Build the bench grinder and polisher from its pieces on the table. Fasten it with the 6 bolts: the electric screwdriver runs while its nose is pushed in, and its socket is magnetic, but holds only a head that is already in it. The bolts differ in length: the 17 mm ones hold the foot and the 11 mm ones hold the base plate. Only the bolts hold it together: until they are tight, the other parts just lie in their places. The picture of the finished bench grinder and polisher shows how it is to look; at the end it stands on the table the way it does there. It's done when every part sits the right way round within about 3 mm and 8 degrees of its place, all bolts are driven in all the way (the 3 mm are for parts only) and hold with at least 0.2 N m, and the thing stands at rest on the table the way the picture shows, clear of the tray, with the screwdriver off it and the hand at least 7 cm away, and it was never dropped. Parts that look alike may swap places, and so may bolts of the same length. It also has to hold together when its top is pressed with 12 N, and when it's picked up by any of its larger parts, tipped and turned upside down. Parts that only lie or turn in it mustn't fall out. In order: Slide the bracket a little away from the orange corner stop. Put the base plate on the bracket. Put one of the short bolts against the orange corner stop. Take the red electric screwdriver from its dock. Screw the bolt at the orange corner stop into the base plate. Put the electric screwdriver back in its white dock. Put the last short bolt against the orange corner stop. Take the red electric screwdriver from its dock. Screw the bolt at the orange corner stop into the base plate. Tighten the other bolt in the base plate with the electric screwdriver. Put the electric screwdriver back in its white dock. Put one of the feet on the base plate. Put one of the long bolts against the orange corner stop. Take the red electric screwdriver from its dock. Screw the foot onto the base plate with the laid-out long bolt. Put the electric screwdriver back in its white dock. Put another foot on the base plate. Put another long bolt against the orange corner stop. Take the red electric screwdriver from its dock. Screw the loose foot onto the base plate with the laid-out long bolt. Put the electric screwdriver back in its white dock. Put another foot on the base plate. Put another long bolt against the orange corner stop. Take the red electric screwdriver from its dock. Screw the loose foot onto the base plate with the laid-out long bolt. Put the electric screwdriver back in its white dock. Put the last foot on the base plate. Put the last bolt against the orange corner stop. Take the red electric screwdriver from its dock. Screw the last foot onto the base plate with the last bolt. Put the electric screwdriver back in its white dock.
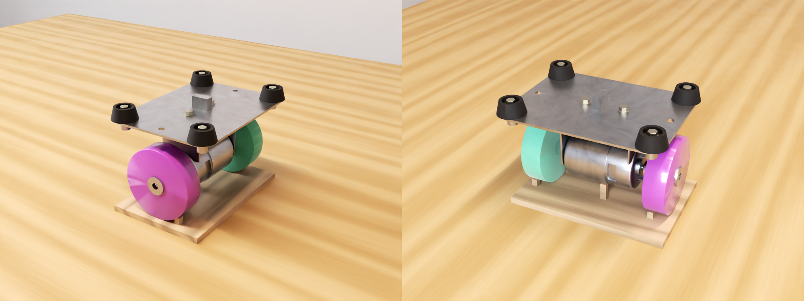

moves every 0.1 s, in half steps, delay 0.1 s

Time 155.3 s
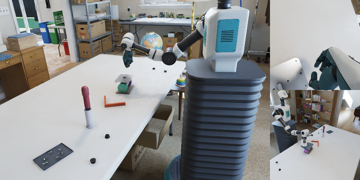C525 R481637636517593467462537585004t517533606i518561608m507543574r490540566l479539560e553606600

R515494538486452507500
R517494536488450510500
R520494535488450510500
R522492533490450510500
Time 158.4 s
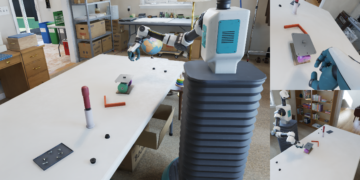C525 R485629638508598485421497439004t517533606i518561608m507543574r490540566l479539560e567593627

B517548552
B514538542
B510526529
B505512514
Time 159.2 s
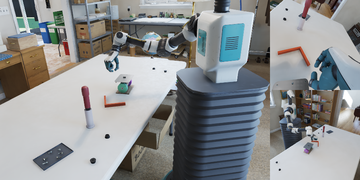C525 R454629590511598486434496425004t517533606i518561608m507543574r490540566l479539560e535592593

B531545554
B532546555
B528540549
B521530537
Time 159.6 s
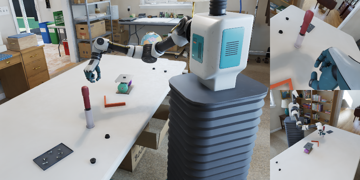C525 R430629541514599490448498415004t517533606i518561608m507543574r490540566l479539560e511592562

B512517522
B506507510
B509507513
B519515525
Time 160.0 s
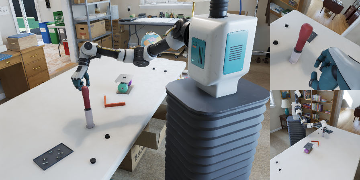C525 R424629526514599490453498412004t517533606i518561608m507543574r490540566l479539560e504592552

B529524538
B536530547
B539533551
B539534551
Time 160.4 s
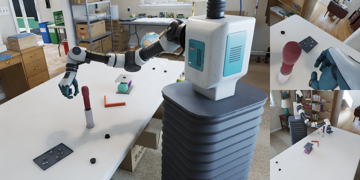C525 R410629490515598492464498407004t517533606i518561608m507543574r490540566l479539560e484593524

B535530546
B527523537
B519515525
B508506511
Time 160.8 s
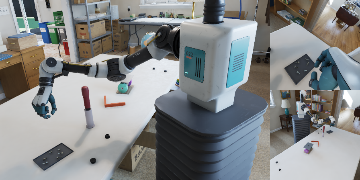C525 R400629452516598494476498403004t517533606i518561608m507543574r490540566l479539560e471592500

hold
hold
hold
hold
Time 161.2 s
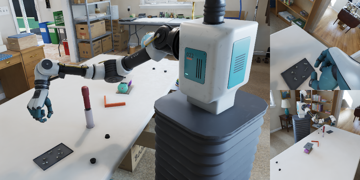C525 R400629452516598493477497403004t517533606i518561608m507543574r490540566l479539560e471592499

hold
hold
hold
hold
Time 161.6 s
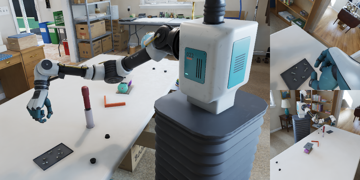C525 R399629450516598494477498403004t517533606i518561608m507543574r490540566l479539560e471592498

hold
hold
hold
R502500498
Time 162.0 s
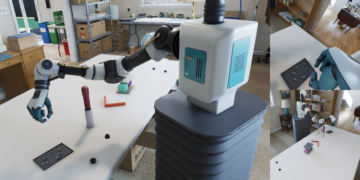C525 R399629451516598494477498403004t517533606i518561608m507543574r490540566l479539560e471592498

R500510500
R498526500
R498544500
R498564500500502502500
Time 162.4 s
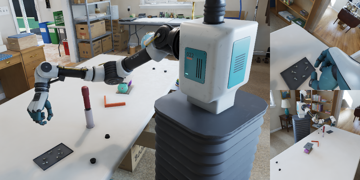C525 R399635451516598494477498403004t517533606i518561608m507543574r490540566l479539560e471594496

R500580498
R505586497
R507576497502498500500
R509560498
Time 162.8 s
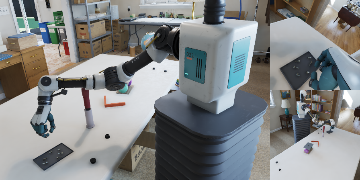C525 R399653450516598494477498403004t517533606i518561608m507543574r490540566l479539560e472600490

R509540498502498500500
R508522500
hold
R504498499
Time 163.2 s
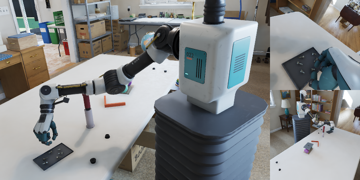C525 R400659450516598495478498403004t517533606i518561608m507543574r490540566l479539560e473601487

hold
hold
hold
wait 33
R506500501498504498500
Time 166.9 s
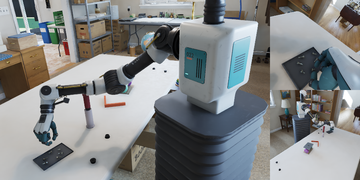C525 R400659450516599495477498403004t517533606i518561608m507543574r490540566l479539560e473601487

R508506500497510493500
R515516499495518485500
R519524498494524480500
R519528498492526480500
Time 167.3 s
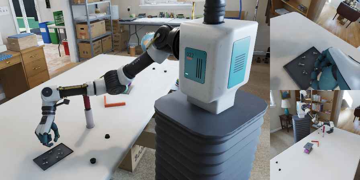C525 R402663450525596489466498406004t517533606i518561608m507543574r490540566l479539560e474602488

R516526499493522482500
R513524498496516489500
R509518498497508493500
R506512499
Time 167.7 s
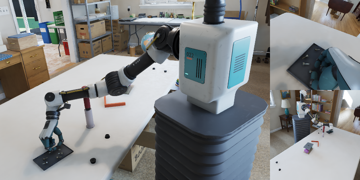C525 R405669449532593482455498411004t517533606i518561608m507543574r490540566l479539560e475603487

R504506499
hold
hold
hold
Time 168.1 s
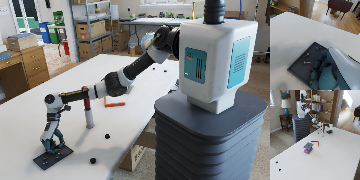C525 R405670449532593482455498411004t517533606i518561608m507543574r490540566l479539560e474603486

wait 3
R502498500
R502500500
R504502499
R504502499
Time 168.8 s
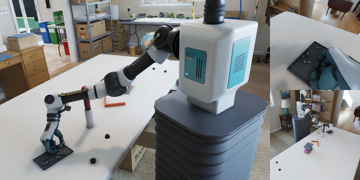C525 R405671449532593482455498411004t517533606i518561608m507543574r490540566l479539560e474603485

R504502499
R504494499
hold
hold
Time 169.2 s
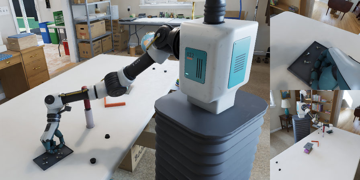C525 R405671449532593482455498411004t518533606i518561608m507543574r490540566l479539560e474603485

hold
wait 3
R502498498
R502500498
R504500499
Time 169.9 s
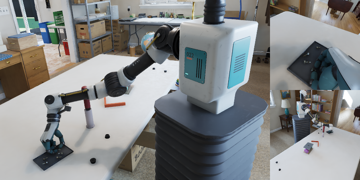C525 R405671449532593482455498411004t518533606i518561608m507543574r490540566l479539560e474603485

hold
hold
Rt500503501i500496500
Rt500505501i500495500
Rt500504500i501495500
